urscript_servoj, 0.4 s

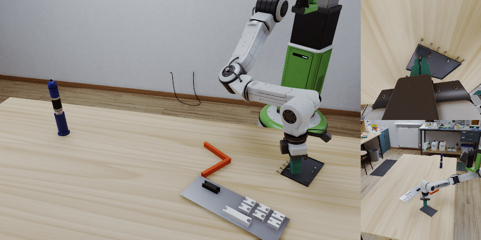R joints -7 53 -75 90 60 -95 134, 705 426 30, -12 12 -99, -71 -71 0, 6. Torso joints 389. Base. Camera 1517 776 721, -56 -64 -53, -75 66 0
servoj([-0.1244, 0.9326, -1.3168, 1.5634, 1.0402, -1.6500, 2.3364])
rq_move(239)
set_torso([0.389])
set_base([0.000, 0.000, 0.0000])

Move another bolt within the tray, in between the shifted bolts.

servoj([-0.1327, 0.9771, -1.3614, 1.5744, 1.0697, -1.6537, 2.0949])
rq_move(238)
